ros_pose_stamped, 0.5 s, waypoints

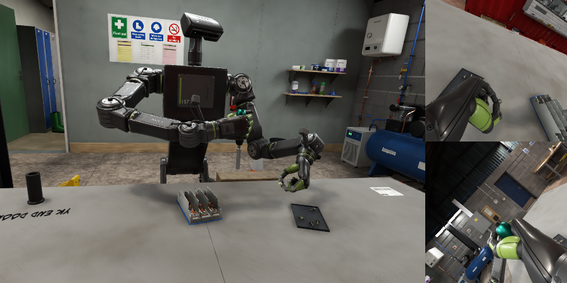R 430 136 311, -67 73 10, 74 66 16, 0, tips 35 63 103, 20 38 68, 6 37 68, -9 32 64, -22 30 61. L 507 240 86, -10 -83 -55, -94 -10 33, 0, tips 18 -40 106, 19 -54 108, 7 -45 63, -10 -43 56, -22 -42 51. Base. Camera 1237 -176 441, -94 22 -25, 21 98 6
right_pose: {position: {x: 0.4302, y: 0.1357, z: 0.3106}, orientation: {x: -0.222, y: -0.635, z: -0.351, w: 0.652}}
right_gripper: {position: 0.0000}
right_thumb: {thumb_x: 0.0348, thumb_y: 0.0635, thumb_z: 0.1029}
right_index: {index_x: 0.0200, index_y: 0.0377, index_z: 0.0684}
right_middle: {middle_x: 0.0057, middle_y: 0.0367, middle_z: 0.0683}
right_ring: {ring_x: -0.0095, ring_y: 0.0321, ring_z: 0.0640}
right_little: {little_x: -0.0217, little_y: 0.0305, little_z: 0.0614}
left_pose: {position: {x: 0.5074, y: 0.2399, z: 0.0860}, orientation: {x: 0.703, y: -0.531, z: 0.237, w: 0.410}}
left_gripper: {position: 0.0000}
left_thumb: {thumb_x: 0.0185, thumb_y: -0.0403, thumb_z: 0.1058}
left_index: {index_x: 0.0191, index_y: -0.0535, index_z: 0.1075}
left_middle: {middle_x: 0.0067, middle_y: -0.0448, middle_z: 0.0627}
left_ring: {ring_x: -0.0099, ring_y: -0.0433, ring_z: 0.0560}
left_little: {little_x: -0.0222, little_y: -0.0421, little_z: 0.0513}
base: {forward: 0.0000, left: 0.0000, turn_left: 0.000}

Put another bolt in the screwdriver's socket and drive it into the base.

right_pose: {position: {x: 0.3983, y: 0.1966, z: 0.3383}, orientation: {x: -0.223, y: -0.636, z: -0.352, w: 0.649}}
right_thumb: {thumb_x: 0.0341, thumb_y: 0.0643, thumb_z: 0.1023}
right_index: {index_x: 0.0217, index_y: 0.0457, index_z: 0.0563}
right_middle: {middle_x: 0.0061, middle_y: 0.0448, middle_z: 0.0553}
right_ring: {ring_x: -0.0110, ring_y: 0.0432, ring_z: 0.0521}
right_little: {little_x: -0.0225, little_y: 0.0412, little_z: 0.0488}
left_pose: {position: {x: 0.4706, y: 0.1933, z: 0.1071}, orientation: {x: 0.471, y: -0.584, z: 0.327, w: 0.574}}
left_thumb: {thumb_x: 0.0213, thumb_y: -0.0580, thumb_z: 0.0936}
left_index: {index_x: 0.0233, index_y: -0.0369, index_z: 0.0954}
left_middle: {middle_x: 0.0067, middle_y: -0.0448, middle_z: 0.0629}
left_ring: {ring_x: -0.0101, ring_y: -0.0431, ring_z: 0.0557}
left_little: {little_x: -0.0212, little_y: -0.0415, little_z: 0.0512}
base: {forward: -0.0001, left: 0.0002, turn_left: 0.000}
